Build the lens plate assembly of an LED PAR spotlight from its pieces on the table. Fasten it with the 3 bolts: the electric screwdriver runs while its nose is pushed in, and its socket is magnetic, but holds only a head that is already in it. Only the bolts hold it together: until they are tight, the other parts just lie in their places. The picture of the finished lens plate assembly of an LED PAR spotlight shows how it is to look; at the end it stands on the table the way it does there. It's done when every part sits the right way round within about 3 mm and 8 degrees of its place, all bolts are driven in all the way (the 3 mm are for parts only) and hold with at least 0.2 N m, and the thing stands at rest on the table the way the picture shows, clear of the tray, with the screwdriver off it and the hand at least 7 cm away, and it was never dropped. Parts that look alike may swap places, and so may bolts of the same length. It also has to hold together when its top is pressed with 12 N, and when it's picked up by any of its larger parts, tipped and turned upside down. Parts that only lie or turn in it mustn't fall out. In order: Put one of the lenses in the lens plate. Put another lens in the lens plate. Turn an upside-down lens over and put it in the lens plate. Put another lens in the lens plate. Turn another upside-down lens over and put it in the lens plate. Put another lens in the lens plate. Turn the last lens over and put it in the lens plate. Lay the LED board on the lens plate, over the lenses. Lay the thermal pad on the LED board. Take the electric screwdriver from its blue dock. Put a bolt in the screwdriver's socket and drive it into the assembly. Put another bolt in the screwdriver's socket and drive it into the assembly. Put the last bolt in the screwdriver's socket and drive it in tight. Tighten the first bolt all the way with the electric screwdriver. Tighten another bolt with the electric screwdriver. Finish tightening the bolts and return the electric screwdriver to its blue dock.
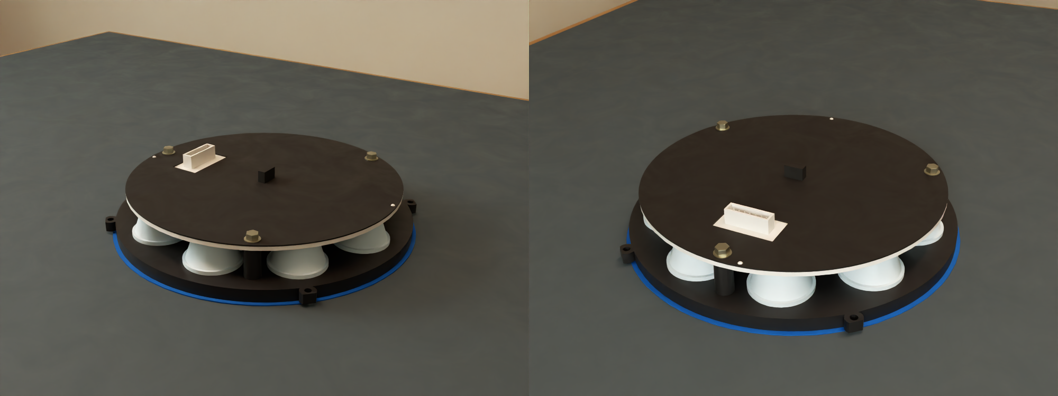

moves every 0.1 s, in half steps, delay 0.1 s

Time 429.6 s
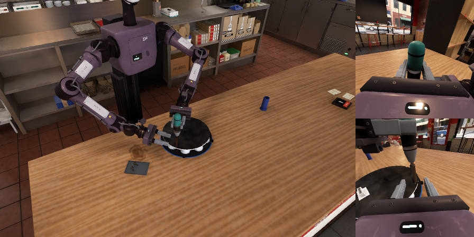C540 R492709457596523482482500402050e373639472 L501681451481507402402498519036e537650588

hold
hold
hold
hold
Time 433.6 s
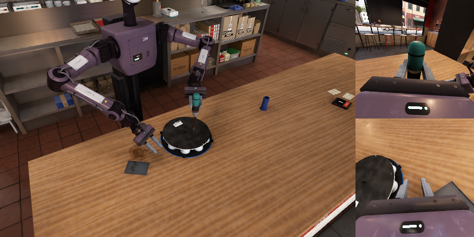C540 R477713442564572471444517419029e366627473 L527660468500509400400499500036e548638608

R473504479519518527497 L573468554499484499500
R471504481519518527500 L566472550500486500500
R471502481519518527497 L554474539499488501500
R471502481520518525500 L537482528499492501500
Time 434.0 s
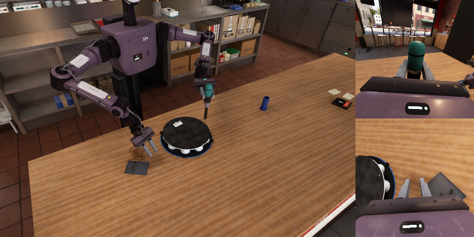C540 R471714437545586475430516430023e371624471 L542654479511509401401499488036e550634621

R471502481520518525496 L522488518500494500500
R471504484519518527500
R471502484517518525497
R471502484519518527500
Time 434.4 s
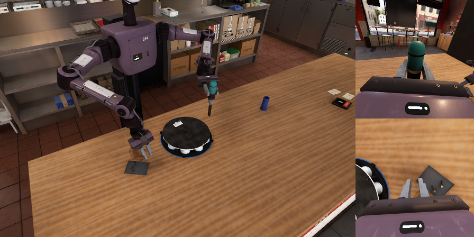C540 R465715433524596485419512443016e381622468 L546653482515510402401499485036e550633625

R471502484519516527497e571490493
R474500484517516522500 Le501498493
R479496488513514518500
R484496493509510514500
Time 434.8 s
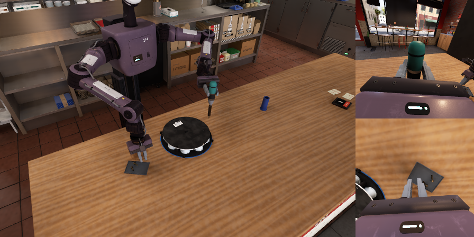C540 R459715429506600496411504455013e393620467 L547653482515509402401499485036e550633625

R489500497506506508500
hold
L500496503
R497498503
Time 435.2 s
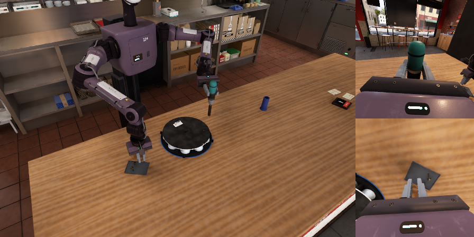C540 R458716428501600500409501459013e399619467 L546653482515510402401499485036e551632625

hold
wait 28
R497498503500504500500
R497500503500510500500
R496500501500520500500
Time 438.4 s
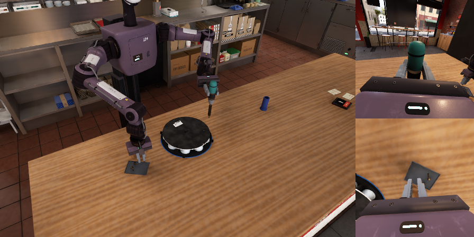C540 R457716428501600500408501461013e399619467 L547653482515510402401499485036e551632625

R496500501500528500500
R494502503500534500500
R493502502500536500500
R494500500500536500500
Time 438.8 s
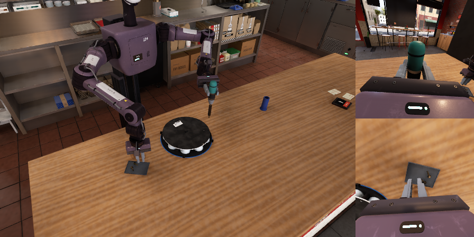C540 R457717428501600500402501482013e398621467 L547653482515510402401499485036e550632625

R493500502500538500500
R493502502499538501500
R493502502499536501500
R494502500500536500500
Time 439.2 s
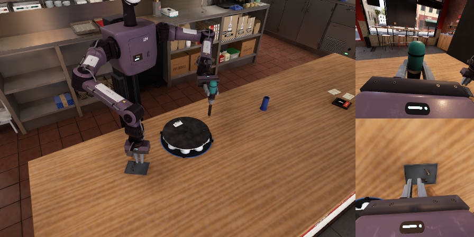C540 R455717427500600500401500511013e397622467 L547653482515510402401499485036e551632625

R493502502500536500500
R493502502500538500500
R494500503500538500500
R493502502500536500500
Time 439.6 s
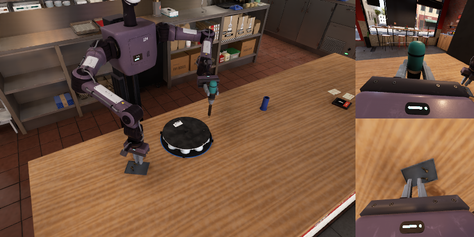C540 R454718427500600500408500539013e396624467 L547653482515510402401499485036e551632625

R496502501499536499500
R494502500500536500500
R493502502500536500500
R494502503500536500500
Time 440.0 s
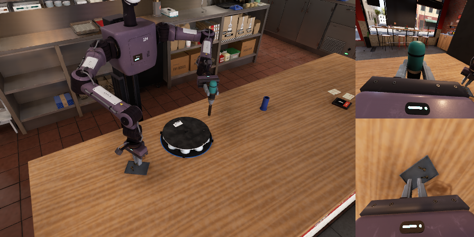C540 R453719427500600500422500563013e395626467 L547653482515510402401499485036e551632625

R493500502500536500500
R494500500500536500500
R493502502500538500500
R494502503500538500500
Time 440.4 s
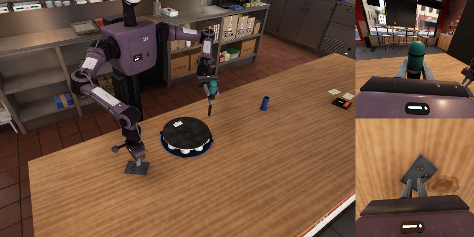C540 R452720426500600500443500582013e394627467 L547653482515510402401499485036e550632625

R493500502500536500500
R494502500500536500500
R494502500500536500500
R493502502499536499500e506498500
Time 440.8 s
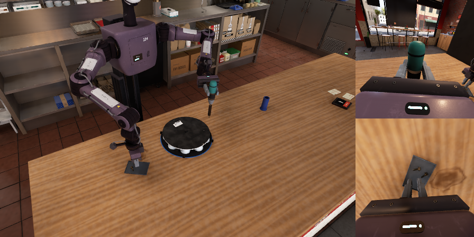C540 R451721426500600500469500595013e393629467 L547653482515510402401499485036e550632625

R493500502499538499500 Le500500494
R493502502500538500500e510494498
R493502502501536501500
R497496500500536500500
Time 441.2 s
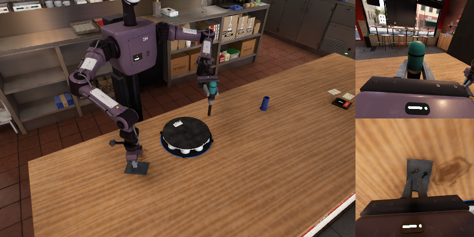C540 R450722426500600500497500600013e392629467 L546653482515510402401499485036e550632625

R492504503499536501500
R493502502499536499500
R494502503500536500500
R493502502500536500500
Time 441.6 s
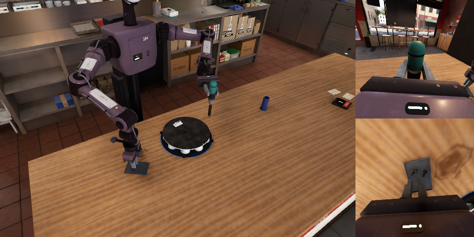C540 R449722425500600499525501597013e391629467 L547653482515510402401499485036e550632625

R496500501500536500500
R493502502500538500500
R496502501500538500500
R493502502500536500500
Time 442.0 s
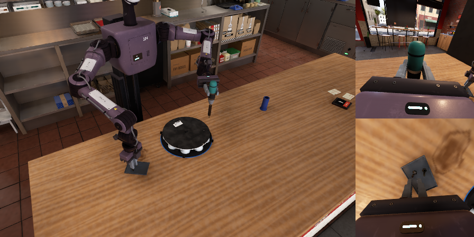C540 R447723425500600499552501586013e391631467 L547653482515510402401499485036e550632625

R493500502500536500500
R493502502500536500500
R494502500500536500500
R494504500500534500500
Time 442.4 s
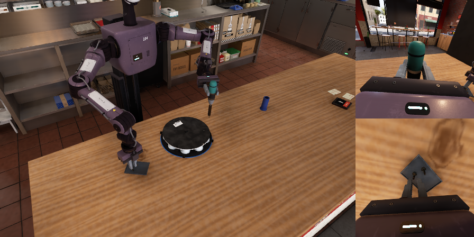C540 R446724425500600499573501568013e390632468 L546653482515510402401499485036e550632625

R494508503500532500500
R496514504499524499500
R497522503499512499500
R499522501500504500500
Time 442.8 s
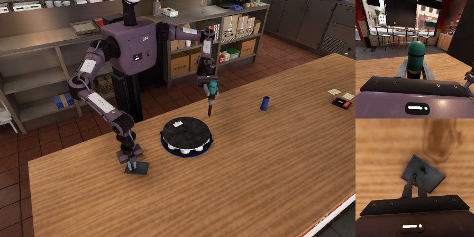C540 R446727425500600499586500551013e390634468 L547653482515510402401499485036e550632625

R499514501
hold
R499500504
hold
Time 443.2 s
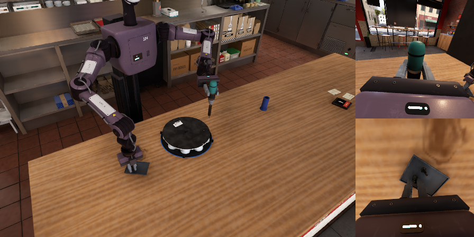C540 R445730424500600500586501550013e391636468 L547653482515510402401499485036e550632625

R499498504500500500487
hold
hold
hold
R500498503
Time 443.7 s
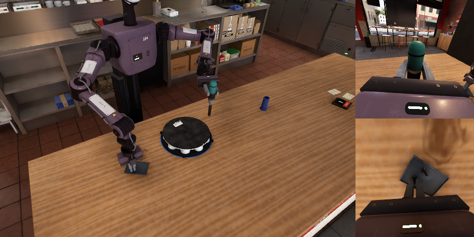C540 R445730424500600499586501550005e391636468 L547653482515510402401499485036e550632625

hold
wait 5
R499498504
R497498506e504494499
R496498507
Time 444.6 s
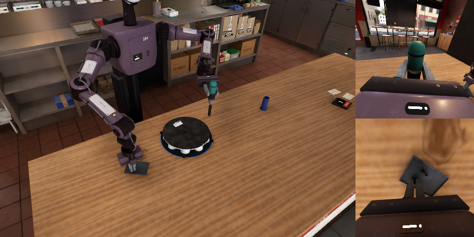C540 R446730425500600500586500550005e391636468 L547653482515510402401499485036e550632625

hold
hold
hold
hold
R499498504499500501514
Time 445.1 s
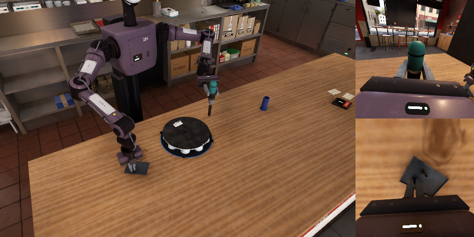C540 R445730425500600500586500550005e390635468 L547653482515510402401499485036e550632625

R499498504499500501507
hold
hold
hold
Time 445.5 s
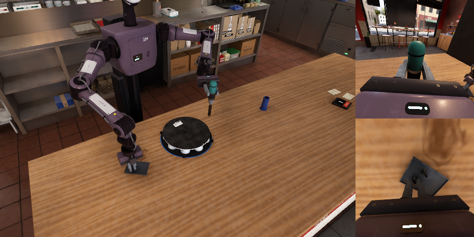C540 R445730425499600499586501550012e390635468 L547653482515510402401499485036e550632625

hold
R499498501
R499502501
hold
R499500504
R499500504500500500488
